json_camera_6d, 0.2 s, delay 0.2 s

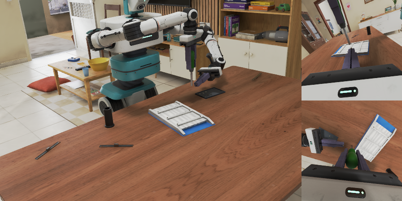R 207 -177 1680, 7 92 39, -61 35 -71, 35. L 250 -90 1770, -60 49 -64, -74 -4 67, 2. Base. Camera 722, -7 -92 -39
{"right": {"position": [0.207, -0.177, 1.680], "rotation": [0.787, 0.184, -0.589, -0.613, 0.346, -0.710], "gripper": 0.035}, "left": {"position": [0.250, -0.090, 1.770], "rotation": [-0.302, -0.874, -0.381, -0.742, -0.036, 0.670], "gripper": 0.002}, "base": [0.000, 0.000, 0.000]}

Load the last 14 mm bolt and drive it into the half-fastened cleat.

{"right": {"position": [0.207, -0.177, 1.680], "rotation": [0.787, 0.184, -0.589, -0.613, 0.346, -0.710], "gripper": 0.000}, "left": {"position": [0.224, -0.062, 1.743], "rotation": [-0.142, -0.879, -0.456, -0.781, -0.183, 0.597], "gripper": 0.000}, "base": [0.000, 0.000, 0.000]}
